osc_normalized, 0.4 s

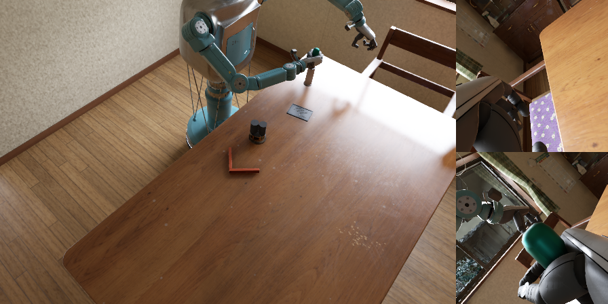R 434 278 936, -41 91 1, 91 41 0, 0, tips 13 37 124, 18 44 122, 6 43 76. L 610 443 932, 0 0 -100, -94 -34 0, 26, tips 16 -18 107, 16 -75 107, 6 -44 74. Base. Camera 1073 -1181 2031, -40 47 -79, 76 65 1

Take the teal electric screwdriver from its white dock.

[-0.002, 0.005, 0.043, 0.000, 0.000, 0.000, 1.00, 0.000, 0.000, 0.000, 0.000, 0.000, 0.000, 0.000, 0.000, 0.000, 0.000, 0.000, 0.000, 0.000, 0.000, 0.000, 0.45, 0.000, 0.000, 0.000, 0.000, 0.000, 0.000, 0.000, 0.000, 0.000, 0.000, 0.000, 0.000]
